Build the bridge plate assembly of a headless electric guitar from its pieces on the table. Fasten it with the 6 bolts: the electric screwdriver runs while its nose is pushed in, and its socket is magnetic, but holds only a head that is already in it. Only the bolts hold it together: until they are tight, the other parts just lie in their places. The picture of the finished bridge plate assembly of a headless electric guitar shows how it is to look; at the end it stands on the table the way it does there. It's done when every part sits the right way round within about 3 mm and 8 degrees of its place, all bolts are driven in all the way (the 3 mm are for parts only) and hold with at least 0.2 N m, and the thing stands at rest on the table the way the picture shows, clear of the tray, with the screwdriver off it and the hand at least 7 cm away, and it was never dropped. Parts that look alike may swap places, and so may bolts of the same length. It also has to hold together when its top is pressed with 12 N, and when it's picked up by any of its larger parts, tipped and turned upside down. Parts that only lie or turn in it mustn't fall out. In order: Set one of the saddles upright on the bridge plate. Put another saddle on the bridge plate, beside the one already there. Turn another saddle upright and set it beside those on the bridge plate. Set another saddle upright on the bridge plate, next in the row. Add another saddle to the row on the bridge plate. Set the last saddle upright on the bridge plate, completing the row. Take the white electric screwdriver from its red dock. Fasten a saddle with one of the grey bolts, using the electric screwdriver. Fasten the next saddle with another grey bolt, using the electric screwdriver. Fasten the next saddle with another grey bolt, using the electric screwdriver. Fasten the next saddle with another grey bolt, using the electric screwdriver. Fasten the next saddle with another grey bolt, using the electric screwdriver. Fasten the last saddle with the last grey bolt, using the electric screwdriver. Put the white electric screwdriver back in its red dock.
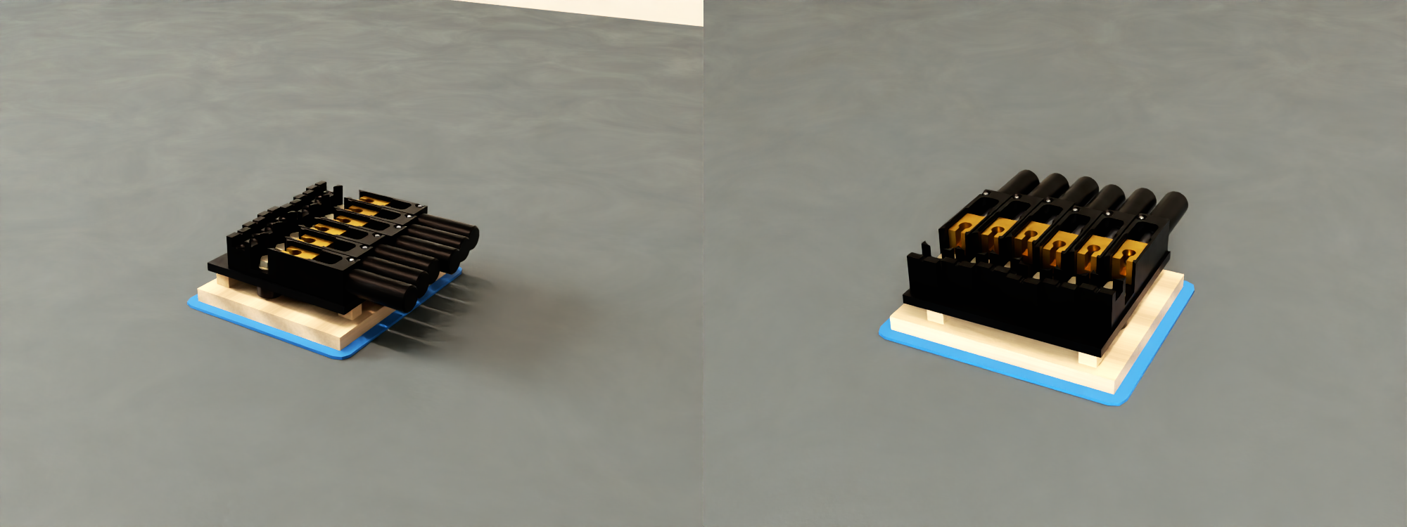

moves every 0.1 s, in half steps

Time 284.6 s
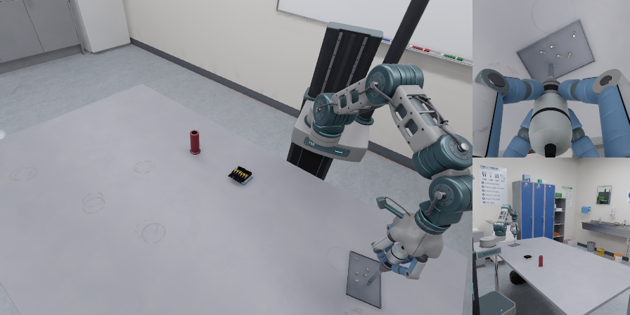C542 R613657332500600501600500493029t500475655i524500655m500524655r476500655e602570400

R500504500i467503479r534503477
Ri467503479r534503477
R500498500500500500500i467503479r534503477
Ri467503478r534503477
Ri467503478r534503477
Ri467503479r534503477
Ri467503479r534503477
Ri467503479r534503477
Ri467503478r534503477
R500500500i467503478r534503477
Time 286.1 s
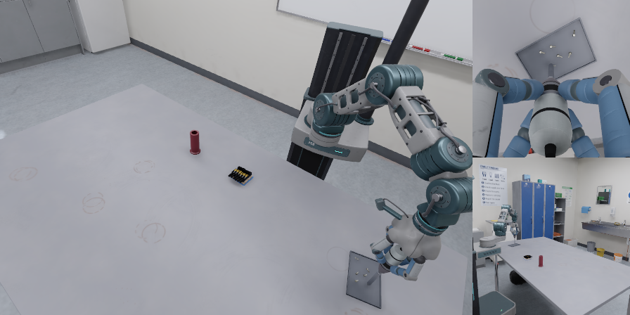C542 R614658332500600500600500492029t500475655i524500655m500524655r476500655e602570400

Ri467503479r534503477
R500500500i467503479r534503477
Ri467503479r534503477
R500498500i467503479r534503477
Ri467503479r534503477
Ri467503479r534503477
Ri467503479r534503477
Ri467503479r534503477
Ri467503479r534503477
Ri467503479r534503477
Ri467503479r534503477
Ri467503479r534503477
Ri467503479r534503477
Ri467503479r534503477
Ri467503479r534503477
R499500501i467503479r534503477
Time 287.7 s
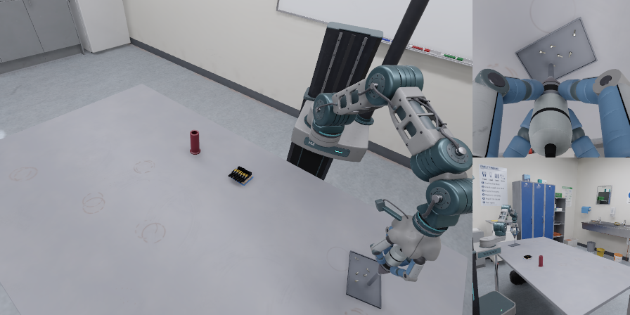C542 R614658332500600500600500492029t500475655i524500655m500524655r476500655e602571400

R499502499500514500500i467503479r534503477
R501502493500536500500i467503479r534503477
R501502487500558500500i467503479r534503477
R499500483500574500500i467503479r534503477
R499500480500584500500i467503479r535503477
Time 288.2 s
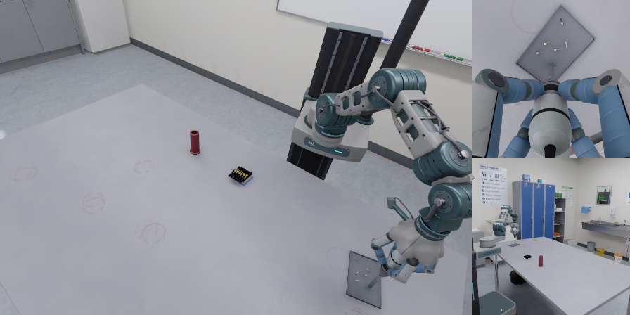C542 R614659329500600500585500447029t500475655i524500655m500524655r476500655e603572398

R498502479500586500500i467503479r535503477
R499500480500586500500i467503479r535503477
R499500480500586500500i467503479r534503477
R499500477499586501500i467503479r534503477
R499500480499586501500i467503479r534503477
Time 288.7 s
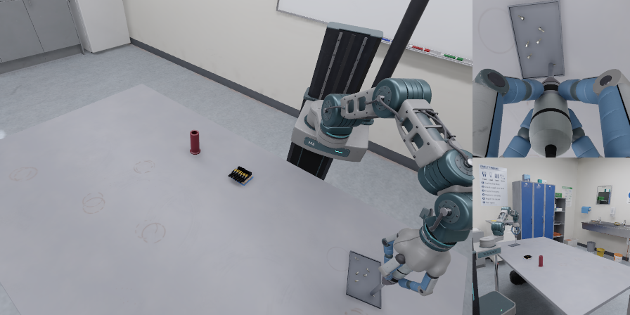C542 R613659324500600501521501402029t500475655i524500655m500524655r476500655e606576393

R501500479499580501500i467503479r535503477
R501500479499566499500i467503479r535503477
R502500477499544499500i467503479r534503477
R503500481i467503479r534503477
R504500487499504501500i467503479r534503477
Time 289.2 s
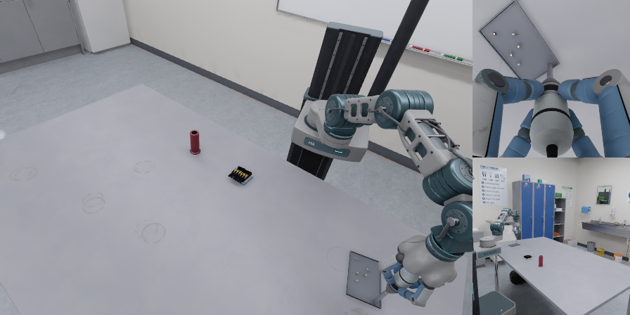C542 R614659319500600501479501402029t500475655i524500655m500524655r476500655e608581389

R501498493i467503479r534503477
R500496497i467503479r534503477
Ri467503479r534503477
R497492500499500499500i467503479r535503477
R496486504497500497500i467503479r535503477
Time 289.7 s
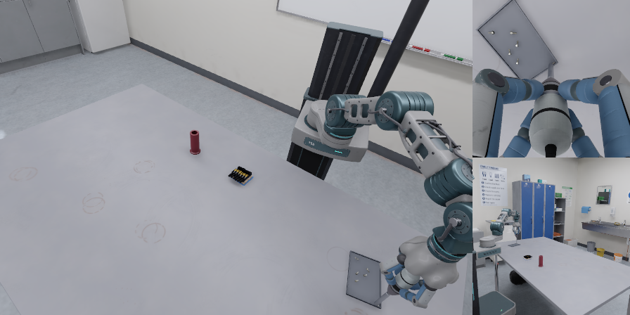C542 R614658318500600500479500402029t500475655i524500655m500524655r476500655e608581389

R482486516491500492500i467503479r534503477
R469492531482500484500i467503479r534503477
R458498540476500475500i467503479r534503477
R457504544475500471500i467503479r535503477
R459508544475500471500i467503479r535503477
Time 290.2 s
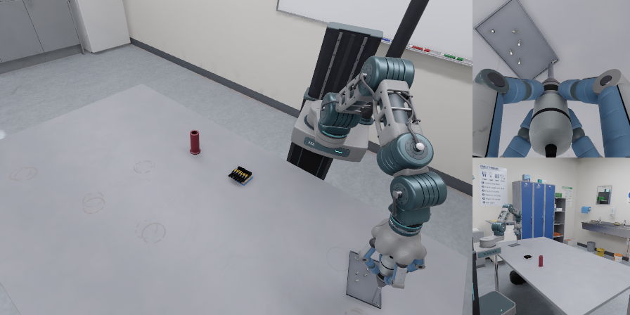C542 R606658326518597482477486404029t500475655i524500655m500524655r476500655e596567402

R459512544476498473500i467503479r534503477
R459514544476498473500i467503479r534503477
R459518541475500474500i467503479r534503477
R462522538473500473500i467503479r534503477
R465526538475500471500i467503479r534503477
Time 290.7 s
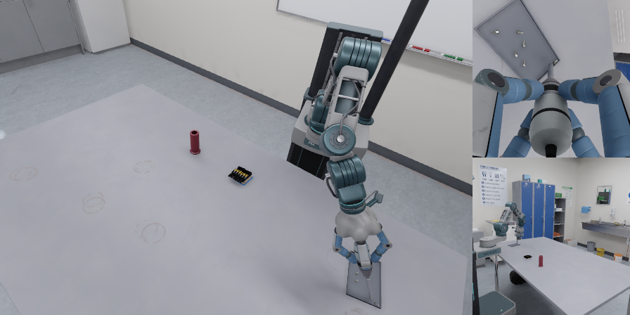C542 R596663336540583461472470409029t500475655i524500655m500524655r476500655e580562413

R463530537476500473500i467503479r535503477
R465530535475500474500i467503479r535503477
R469532534475500474500i467503479r534503477
R469536534473500473500i467503479r534503477
R470536530475500474500i467503479r535503477
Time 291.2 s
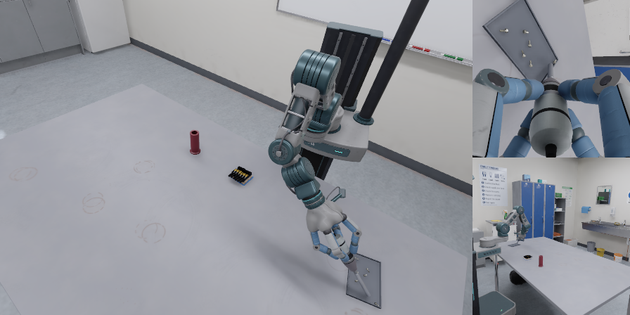C542 R588671344557560444463458417029t500475655i524500655m500524655r476500655e557571411

R471534525476500475500i467503479r535503477
R480528519482500481500i467503479r535503477
R486520515488500486500i467503479r535503477
R495510509493500493500i467503479r535503477
Ri467503479r535503477
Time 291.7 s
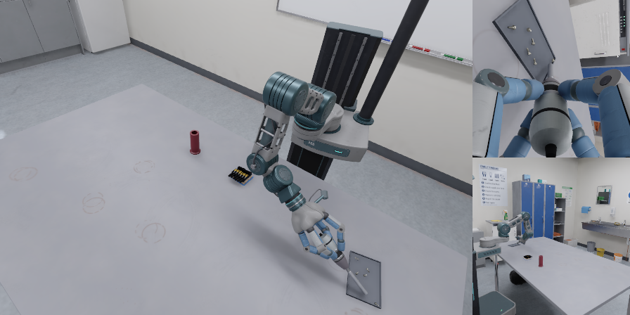C542 R584677348564545437458453423029t500475655i524500655m500524655r476500655e540586410

R499498501i467503479r535503477
Ri467503479r535503477
Ri467503479r535503477
Ri467503479r535503477
Ri467503479r535503477
Ri467503479r535503477
Ri467503479r535503477
Ri467503479r535503477
Ri467503479r535503477
Ri467503479r535503477
Ri467503479r535503477
Ri467503479r535503477
Ri467503479r535503477
Ri467503479r535503477
Ri467503479r535503477
Ri467503479r535503477
Ri467503479r535503477
Ri467503479r535503477
Ri467503479r535503477
Ri467503479r535503477
Ri467503479r535503477
Ri467503479r535503477
Ri467503479r535503477
Ri467503479r535503477
Ri467503479r535503477
Ri467503479r535503477
Ri467503479r535503477
Ri467503479r535503477
R501500499i467503479r535503477
R504500496i467503479r535503477
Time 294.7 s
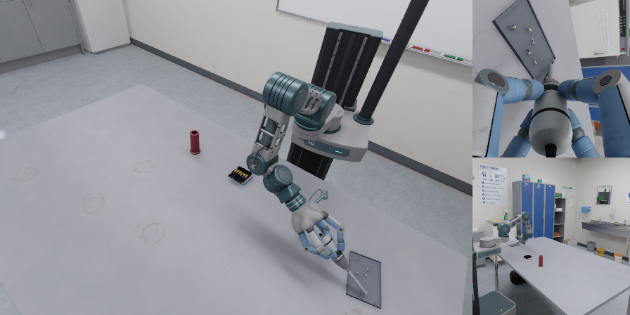C542 R585677348564545437457453423029t500475655i524500655m500524655r476500655e540587410

R507500493i467503479r535503477
R508500494i467503479r535503477
R508502494i467503479r535503477
R510502493i467503479r535503477
R508500491i467503479r535503477
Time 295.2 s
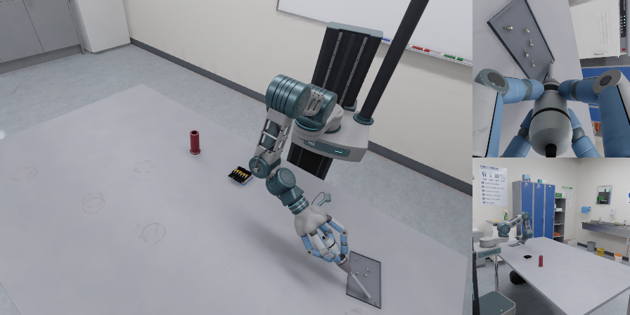C542 R587677345564545437458453423029t500475655i524500655m500524655r476500655e542587408

R507500493i467503479r535503477
R507500493i467503479r535503477
R507500493i467503479r535503477
R507500493i467503479r535503477
R507502493i467503479r535503477
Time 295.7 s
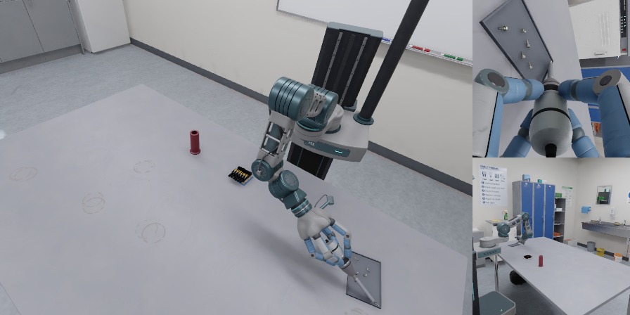C542 R589678343564545437458453423029t500475655i524500655m500524655r476500655e543588406

R507502495i467503479r535503477
R504500498i467503479r535503477
R501500499i467503479r535503477
R501500499i467503479r535503477
R501500499i467503479r535503477
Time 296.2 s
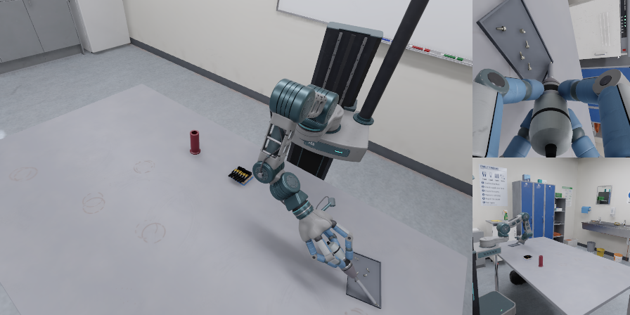C542 R590679342564545437458453423029t500475655i524500655m500524655r476500655e544589405

Ri467503479r535503476
R500498500i467503479r535503476
R501500499i467503479r535503477
Ri467503479r535503477
R501500499i467503479r535503476
R501498499i467503479r535503476
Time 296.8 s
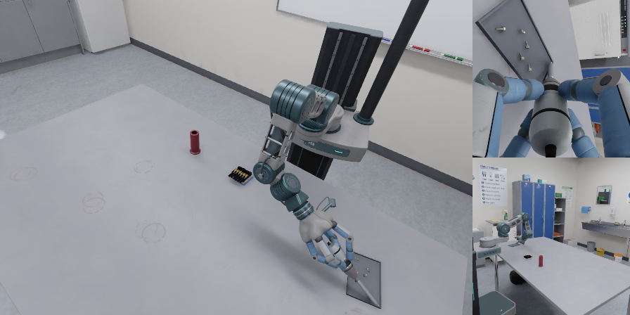C542 R590679342564545437458453423029t500475655i524500655m500524655r476500655e544589405

R501500499i467503479r535503476
R501500499i467503479r535503476
R501500499i467503479r535503476
R503500497t500519491i467503479r535503476
R500498500i467503479r535503476
Ri467503479r535503476
Ri467503479r535503476
Ri467503479r535503476
Ri467503479r535503476
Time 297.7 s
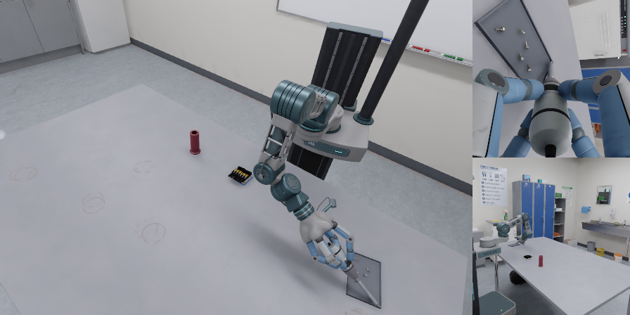C542 R590679342564545438458453423029t500475655i524500655m500524655r476500655e545589404

Ri467503479r535503476
Ri467503479r535503476
Ri467503479r535503476
Ri467503479r535503476
Ri467503479r535503476
Ri467503479r535503476
Ri467503479r535503476
R500500497i467503479r535503476
R500500497512510487500i467503479r535503476
R500500497531522469500i467503479m500465476r535503476
R500500497543532456500i467503479r535503476
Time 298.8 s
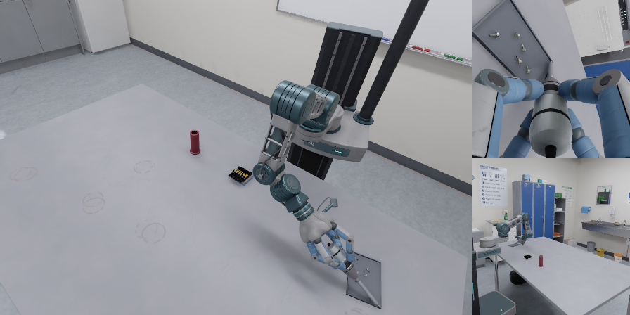C542 R590679342564545438451461422029t500475655i524500655m500524655r476500655e545589404

R501500499549536453500i467503479r535503476
R501500499549536453500i467503479r535503476
R503500497548536451500i467503479r535503476
R501500496548536451500i467503479r535503476
R499500499548536454500i467503479r535503476
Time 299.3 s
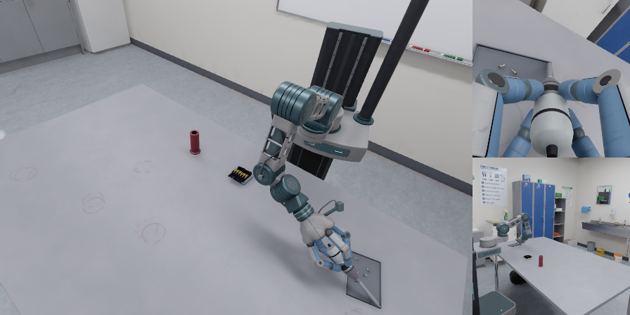C542 R590679341564544438424529442029t500475655i524500655m500524655r476500655e545590404

R500500500548534454500i467503479r535503476
R500500500548536454500i467503479r535503476
R500500500549536453500i467503479r535503476
R500500500548536451500i467503479r535503476
R500500500546536453500i467503479r535503476
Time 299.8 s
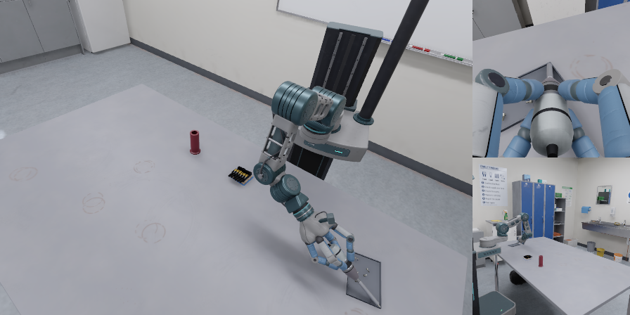C542 R590679341564545438434574485029t500475655i524500655m500524655r476500655e546590404

R501500499548536454500i467503479r535503476
R503500500548536454500i467503479r535503476
R501500501548534454500i467503479r535503476
R503498500535526465500i467503479r535503476
Ri467503479r535503476
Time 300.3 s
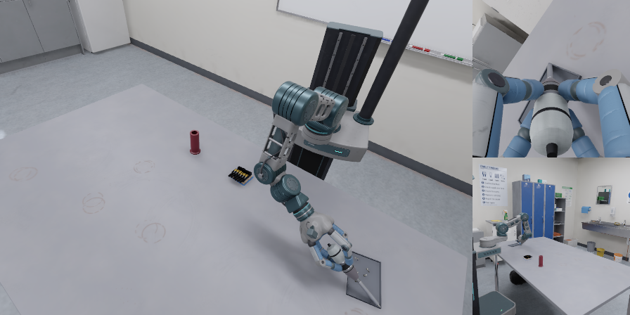C542 R590679341564545438476589539029t500475655i524500655m500524655r476500655e546590404

R501496499503504497500i467503479r534503476
Ri467503479r534503476
R501496499500500500500i467503479r534503477
Ri467503479r534503477
R500496503i467503479r534503477
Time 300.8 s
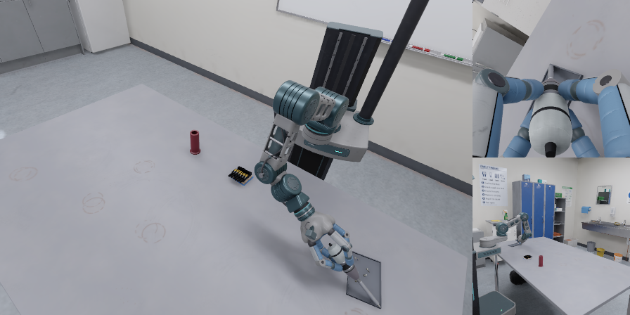C542 R591679341564545438478588541029t500475655i524500655m500524654r476500655e547589404

R496492507i467503479r534503477
R499476504506500508500i467503479r534503477
R506456497516500521500t500519490i467503479r534503477
R522442488525498529500i467503479r534503477
R530440479528496534500i467503479r534503477
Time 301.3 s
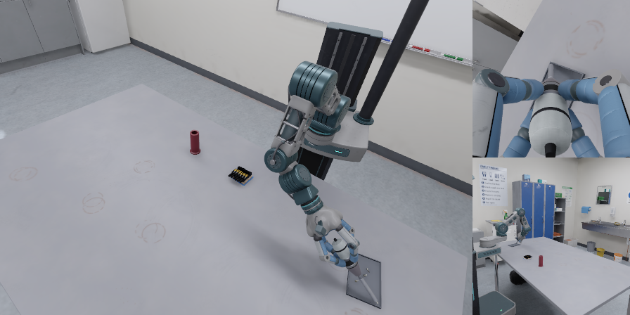C542 R591673341559556442470582548029t500475655i524500655m500524655r476500655e559574408

R533442473530496536500i467503479r534503477
R535446467530496536500i467503479r534503477
R538450464530496536500i467503479r534503477
R541452462531496537500i467503479r534503477
R545456460531496537500i467503479r534503477
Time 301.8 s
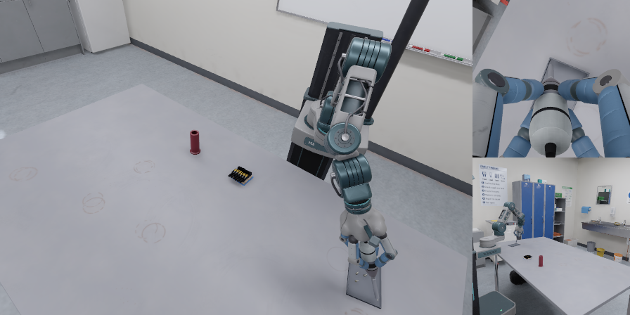C542 R601659334535587467443549566029t500475655i524500655m500524654r476500655e587561411

R546462458530498536500i467503479r534503477
R548468457531498534500i467503479r534503477
R549474456531496534500i467503479m500466477r534503477
R545480460528496531500i467503479r534503477
R537488469521496525500i467503479r534503477
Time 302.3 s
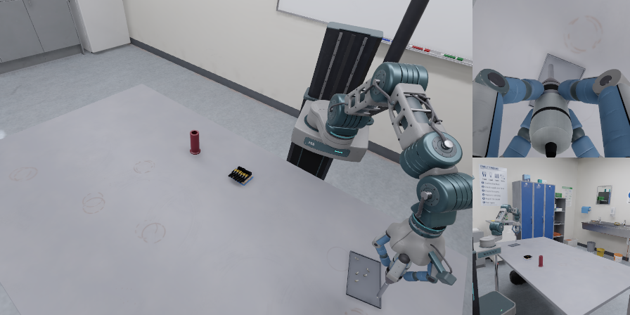C542 R612652323507600494432509572029t500475655i524500655m500524654r476500655e605571397

R523494483513498515500i467503479r534503477
R511496494i467503479r534503477
Ri467503479r534503477
Ri467503479r534503477
Ri467503479r534503477
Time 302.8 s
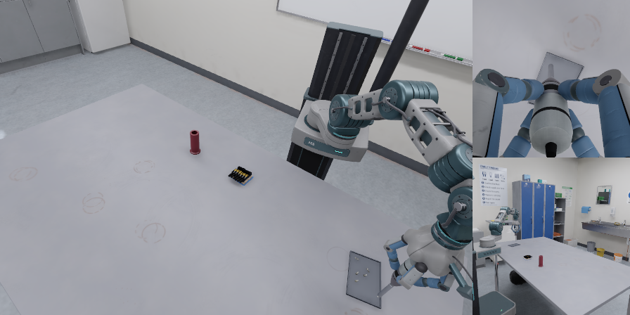C542 R614652321500600500431500572029t500475655i524500655m500524654r476500655e610576393

Ri467503479r534503477
Ri467503479r534503477
Ri467503479r534503477
Ri467503479r534503477
Ri467503479r534503477
Ri467503479r534503477
Ri467503479r534503477
Ri467503479r534503477
Ri467503479r534503477
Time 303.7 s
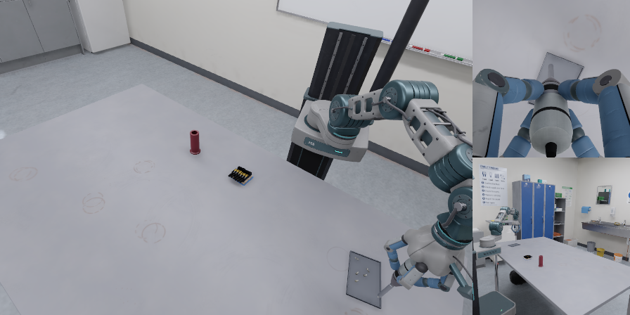C542 R615652321500600500431500572029t500475655i524500655m500524654r476500655e610576393

Ri467503479r534503477
Ri467503479r534503477
Ri467503479r534503477
Ri467503479r534503477
Ri467503479r534503477
Ri467503479r534503477
Ri467503479r534503477
Ri467503479r534503477
Ri467503479r534503477
Ri467503479r534503477
Ri467503479r534503477
Ri467503479r534503477
Ri467503479r534503477
Ri467503479r534503477
Ri467503479r534503477
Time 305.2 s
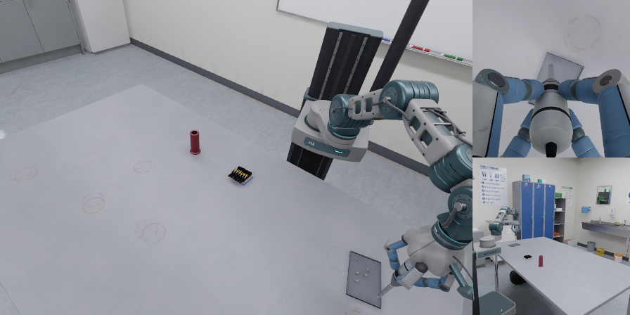C542 R615652321500600500431500572029t500475655i524500655m500524654r476500655e610576393

Ri467503479r534503477
Ri467503479r534503477
Ri467503479r534503477
Ri467503479r534503477
Ri467503479r534503477
Ri467503479r534503477
Ri467503479r534503477
Ri467503479r534503477
Ri467503479r534503477
Ri467503479r534503477
Ri467503479r534503477
Ri467503478r534503477
Ri467503478r534503477
Ri467503479r534503477
Ri467503479r534503477
Ri467503479r534503477
Ri467503478r534503477
Rt500520490i467503478r534503477
Ri467503478r534503477
Ri467503479r534503477
Ri467503479r534503477
Ri467503478r534503477
Ri467503478r534503477
Ri467503479r534503478
Ri467503479r534503478
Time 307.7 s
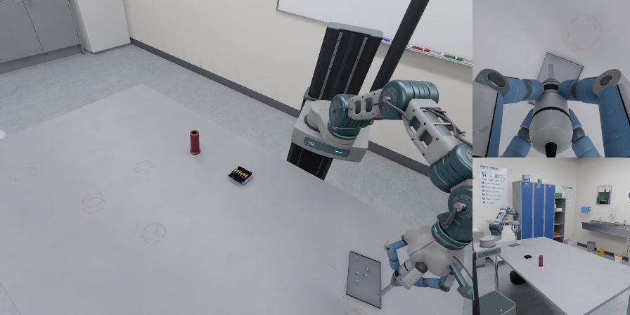C542 R615652321500600500431500572029t500475655i524500655m500524655r476500655e610576393

Ri467503479r534503478
Ri467503479r534503477
Ri467503479r534503477
Ri467503479r534503478
Ri467503479r534503478
Ri467503479r534503478
R499496501i467503479r534503478
R497486503i467503479r534503478
R491476513i467503479r534503478
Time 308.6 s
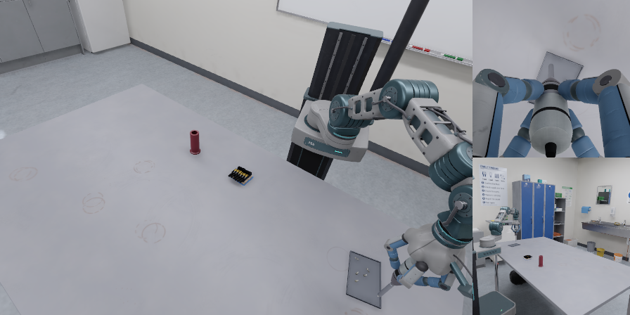C542 R614650322500600500430500572029t500475655i524500655m500524655r476500655e610576393

R470472535i467503479r534503478
R450474560i467503479r534503478
R438478573500502500500i467503479r534503478
R438482576i467503479r534503478
R440484578i467503479r534503478
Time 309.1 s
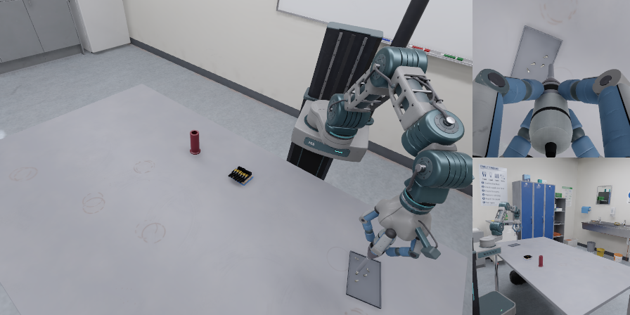C542 R600645338500600499431501573029t500475655i524500655m500524655r476500655e604563407

R440484578i467503479r534503478
R437482578i467503479r534503478
R437482578501502501500i467503479r534503478
R438484576i467503479r534503478
R440486578503502500500i467503479r534503478
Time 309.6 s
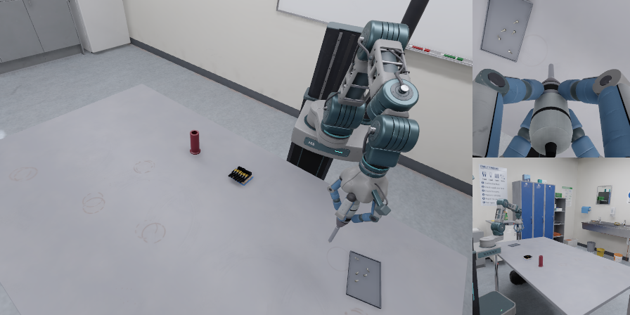C542 R584642359500600499432501573029t500475655i524500655m500524654r476500655e598554425

R437488578i467503479r534503478
R437490578i467503479r534503478
R437492578i467503479r534503478
R438492576i467503479r534503478
R437494575500502500500i467503479r534503478
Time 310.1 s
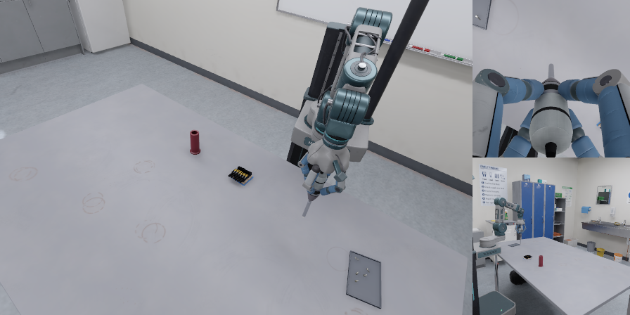C542 R567640380500600499432501573029t500475655i524500655m500524654r476500655e594551441

R438496576i467503479r534503478e485498552
R437496578i467503479r534503478
R435498576i467503479r534503478
R435502576503502500500i467503479r534503478
R437504578i467503479r534503478
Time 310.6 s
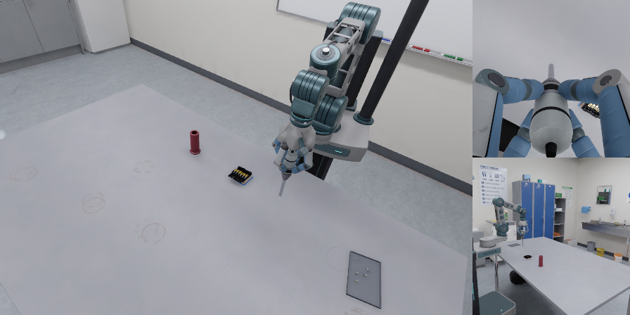C542 R550640400500600499433501574029t500475655i524500655m500524654r476500655e591551454

R438504579i467503479r534503478
R440504578i467503479m500466478r534503478
R438506576501502501500i467503479r534503478
R438508576i467503479r534503478
R438508576500502500500i467503479r534503478
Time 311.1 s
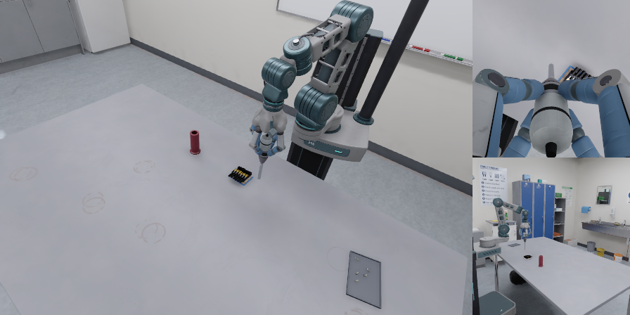C542 R533642421500600499434501575029t500475655i524500655m500524655r476500655e588552461

R438506576i467503479r534503478
R438506576i467503479r534503478
R441510573i467503479r534503478e464500518
R446518567501502501500i467503479r534503478
R456524554i467503479r534503478
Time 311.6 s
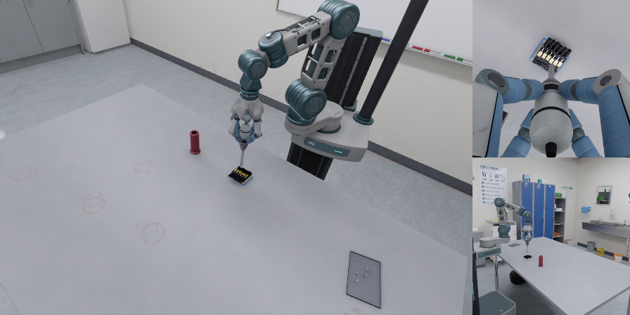C542 R517646440500600499435501576029t500475655i524500655m500524655r476500655e579551465

R477528531i467503479r534503478
R493526510i467503479r534503478
R500514500i467503479r534503478
Ri467503479r534503478
Ri467503479r534503478
Ri467503479r534503478
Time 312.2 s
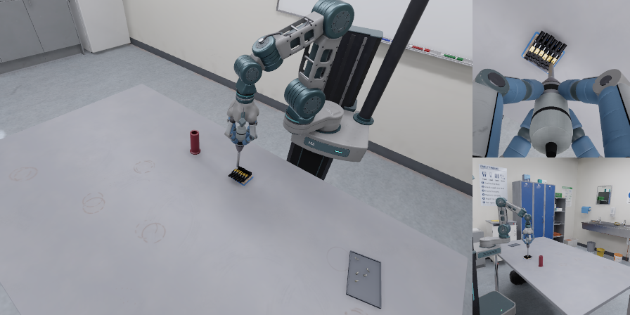C542 R515651442500600500435500576029t500475655i524500655m500524655r476500655e575551465

Ri467503479r534503478
Ri467503479r534503478
Ri467503479r534503478
Ri467503479r534503478
Ri467503479r534503478
Ri467503479r534503478
Ri467503479r534503478
Ri467503479r534503478
Ri467503479r534503478
Ri467503479r534503478
Ri467503479r534503478
Ri467503479r534503478
Ri467503479r534503478
Ri467503479r534503478
